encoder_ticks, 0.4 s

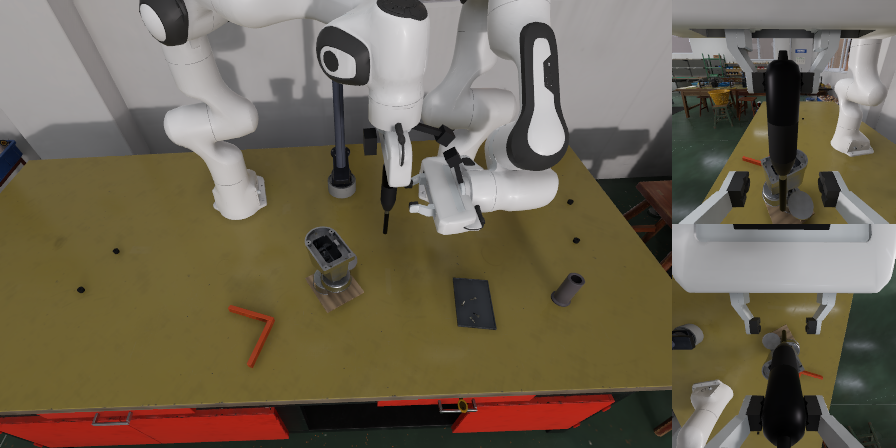R joints 13 3 39 100 -2 76 -38, 423 93 435, 0 2 -100, 100 0 0, 32. L joints 4 -17 -2 155 91 88 41, 422 144 359, 0 -100 0, -100 0 0, 58. Camera 969 -6 884, -67 -2 -74, 2 100 -4
2197,2085,2494,3190,2031,2916,1621,32,2092,1859,2025,3815,3083,3053,2517,58

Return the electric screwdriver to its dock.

2197,2085,2494,3189,2031,2918,1621,23,2121,1870,2055,3805,3135,3026,2508,58
